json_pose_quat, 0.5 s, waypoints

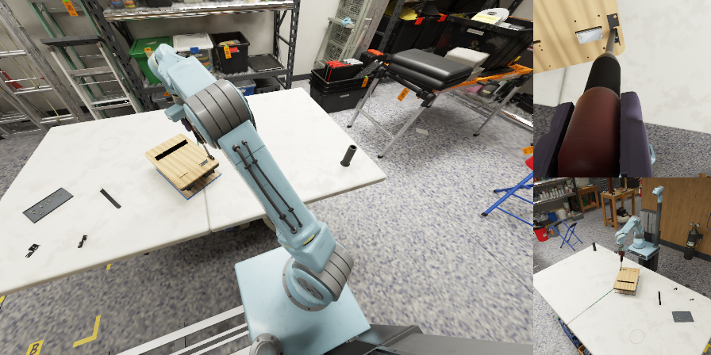R 636 210 284, 4 -10 -99, 51 -85 10, 34. Base. Camera 11 159 673, 59 -21 -78, -34 -94 0
{"arm": {"position": [0.636, 0.210, 0.284], "rotation": [0.051, 0.963, 0.265, 0.005], "gripper": 0.034}, "base": [0.000, 0.000, 0.000]}

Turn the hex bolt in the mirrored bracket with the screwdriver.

{"arm": {"position": [0.635, 0.212, 0.284], "rotation": [0.049, 0.933, 0.357, 0.005], "gripper": 0.025}}
